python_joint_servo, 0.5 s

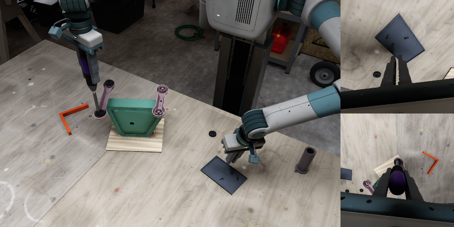R joints 103 28 -91 67 -81 99 -131, 736 -218 373, 0 0 -100, -15 -99 0, 33. L joints 87 45 -113 99 -80 60 93, 563 229 69, -14 -22 -96, 71 -70 6, 7. Torso joints 735. Base. Camera 1266 409 976, -61 -38 -70, -53 85 0
right.servo_j([1.796, 0.480, -1.587, 1.173, -1.420, 1.726, -2.284])
right.gripper.move(0.033)
left.servo_j([1.526, 0.783, -1.973, 1.726, -1.404, 1.053, 1.628])
left.gripper.move(0.007)
torso.move(0.735)
base.move(0.000, 0.000, 0.000)

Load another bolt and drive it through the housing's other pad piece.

right.servo_j([1.795, 0.481, -1.592, 1.161, -1.427, 1.722, -2.291])
right.gripper.move(0.023)
left.servo_j([1.522, 0.757, -2.006, 1.712, -1.455, 1.052, 1.786])
left.gripper.move(0.009)
